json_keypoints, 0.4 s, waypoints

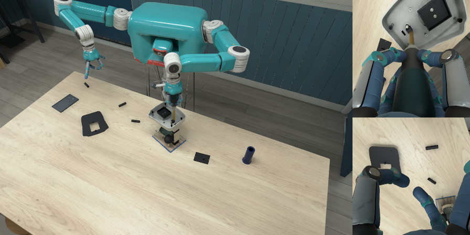R 327 -330 300, 0 0 -100, 0 100 0, 12, tips 0 -12 111, 96 0 109, 0 13 112, -95 0 109. L 470 176 316, -2 0 -100, -34 -94 1, 22, tips 0 20 122, 17 0 122, 0 -16 123, -18 0 123. Base. Camera 1230 432 1079, -64 -21 -74, -30 96 -1
{"right": {"points": [327.2, -330.4, 420.0, 327.1, -346.2, 300.0, 327.2, -314.4, 300.0], "thumb": [0.0, -12.4, 111.1], "index": [96.1, 0.0, 108.7], "middle": [0.0, 12.8, 111.6], "ring": [-95.4, 0.0, 109.4]}, "left": {"points": [472.2, 176.1, 436.0, 462.7, 156.3, 316.1, 477.2, 196.1, 315.9], "thumb": [0.0, 20.0, 122.4], "index": [17.2, 0.0, 122.5], "middle": [0.0, -15.8, 122.6], "ring": [-18.0, 0.0, 122.7]}, "base": [0.0, 0.0, 0.000]}

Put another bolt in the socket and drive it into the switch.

{"right": {"points": [326.9, -330.1, 420.1, 326.8, -346.0, 300.1, 326.8, -314.0, 300.1], "thumb": [0.0, -12.3, 111.1], "index": [95.7, 0.0, 108.7], "middle": [0.0, 12.5, 111.6], "ring": [-96.3, 0.0, 108.5]}, "left": {"points": [471.5, 176.1, 436.2, 464.6, 163.3, 316.2, 474.1, 189.3, 316.1], "thumb": [2.0, -3.0, 109.4], "index": [-13.8, 1.0, 101.4], "middle": [9.0, 17.2, 97.6], "ring": [9.9, 1.0, 104.7]}}
